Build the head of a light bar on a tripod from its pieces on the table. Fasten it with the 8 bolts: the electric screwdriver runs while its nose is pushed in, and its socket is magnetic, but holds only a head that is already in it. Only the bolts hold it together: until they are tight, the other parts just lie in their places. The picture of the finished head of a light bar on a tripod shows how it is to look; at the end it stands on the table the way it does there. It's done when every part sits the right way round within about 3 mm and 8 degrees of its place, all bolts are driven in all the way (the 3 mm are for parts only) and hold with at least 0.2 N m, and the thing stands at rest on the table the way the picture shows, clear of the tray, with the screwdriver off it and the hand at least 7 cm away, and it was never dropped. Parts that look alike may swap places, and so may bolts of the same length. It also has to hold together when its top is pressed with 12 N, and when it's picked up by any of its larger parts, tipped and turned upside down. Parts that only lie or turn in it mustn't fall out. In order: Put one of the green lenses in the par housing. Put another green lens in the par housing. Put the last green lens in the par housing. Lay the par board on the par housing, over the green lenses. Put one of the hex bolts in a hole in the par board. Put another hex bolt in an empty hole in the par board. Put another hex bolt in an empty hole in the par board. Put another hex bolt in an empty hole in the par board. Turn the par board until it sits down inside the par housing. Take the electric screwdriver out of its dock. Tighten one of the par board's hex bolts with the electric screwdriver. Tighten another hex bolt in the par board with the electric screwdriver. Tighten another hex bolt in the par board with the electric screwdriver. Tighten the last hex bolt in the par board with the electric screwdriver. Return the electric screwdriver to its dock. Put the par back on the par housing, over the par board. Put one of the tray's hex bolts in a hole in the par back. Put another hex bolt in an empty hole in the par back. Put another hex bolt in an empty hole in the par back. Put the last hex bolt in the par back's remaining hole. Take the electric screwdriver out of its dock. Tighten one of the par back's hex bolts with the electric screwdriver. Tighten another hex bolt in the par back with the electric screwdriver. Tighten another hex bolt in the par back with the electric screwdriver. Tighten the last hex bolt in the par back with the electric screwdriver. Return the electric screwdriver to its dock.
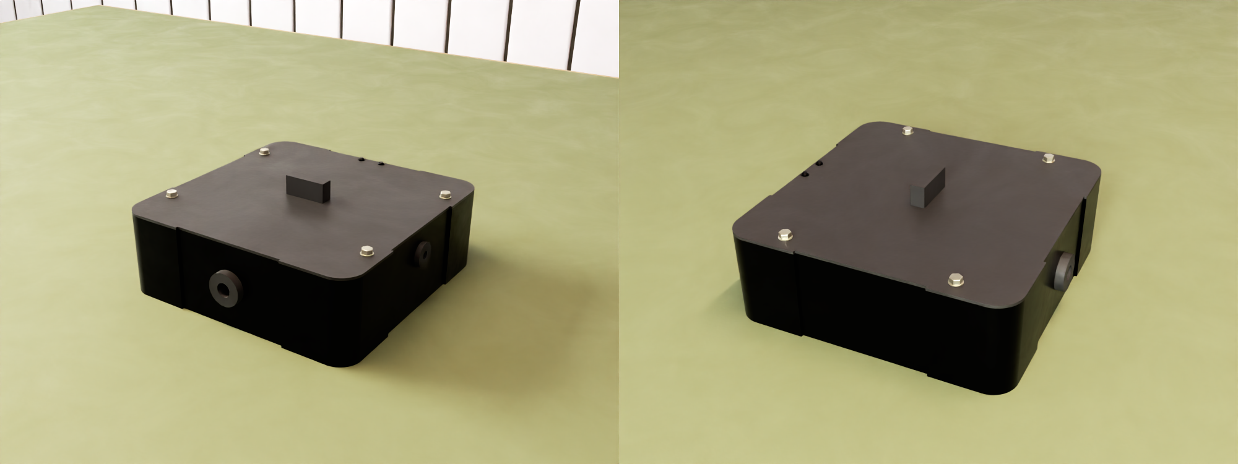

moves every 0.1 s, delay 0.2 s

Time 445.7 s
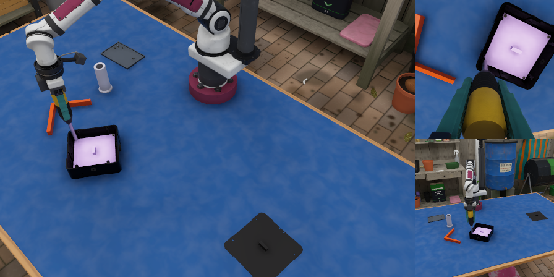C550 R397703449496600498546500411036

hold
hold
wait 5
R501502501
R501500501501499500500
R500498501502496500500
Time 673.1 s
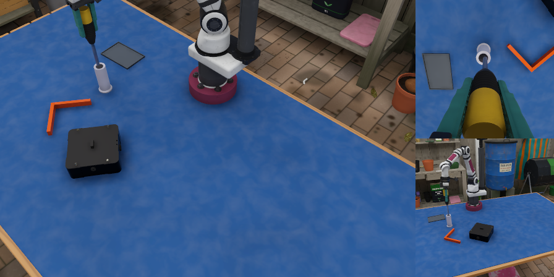C550 R408678511495600505432500427036

R490504458499481501500
R492505457499480501500
R493504456499480501500
R494504457499481500500
R493504457499481500500
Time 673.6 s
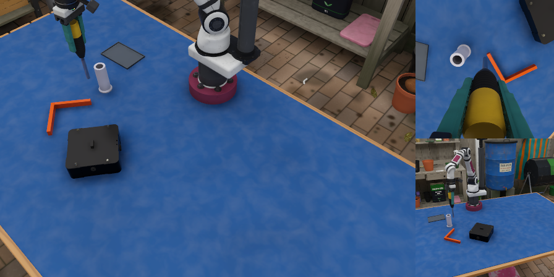C550 R403679492493600504457501410036

R494504457499480501500
R495504456499480501500
R497504457499481500500
R498504460499483500500
R501504465499485501500
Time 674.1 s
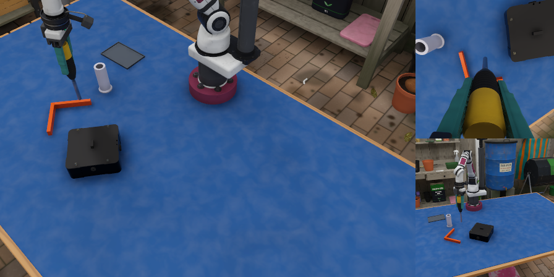C550 R400681471492600502490501400036

R502504472499488501500
R502502478499491500500
R502500484499493500500
R501499492
R501499497
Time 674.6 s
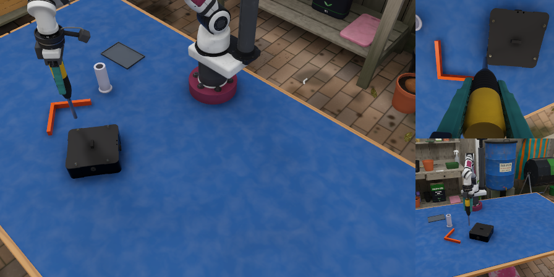C550 R400684455492600499514500401036

hold
hold
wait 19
R500500500
R499505500
R499510499
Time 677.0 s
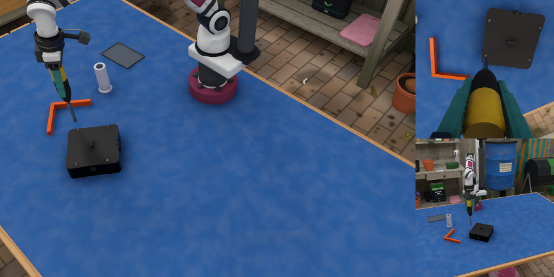C550 R401684452491600498517500402036

R499511499
R500509499
R500505500
hold
hold
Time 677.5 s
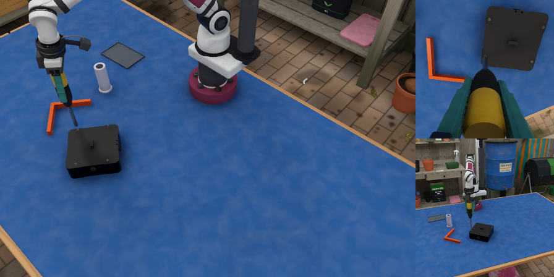C550 R400689452491600498517500402036

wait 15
R500500500
R500502500
R500504500
R500505500
R500505500
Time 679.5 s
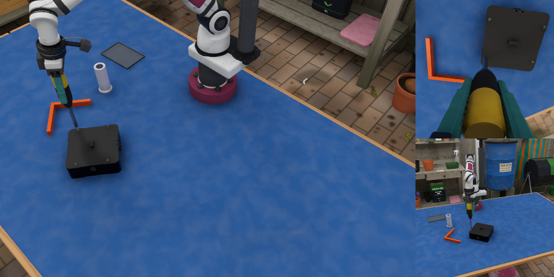C550 R400690452491600498517500402036

R500504500
R500504500
R500505500
R500505500
R500505500
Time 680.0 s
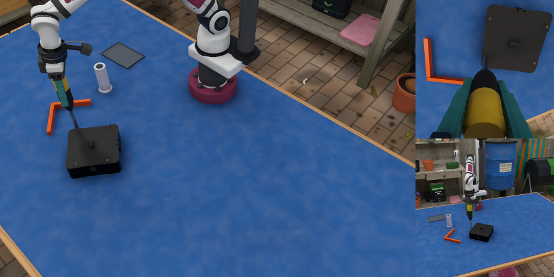C550 R400692452491600498517500402036

R500506501
hold
hold
hold
R500504500
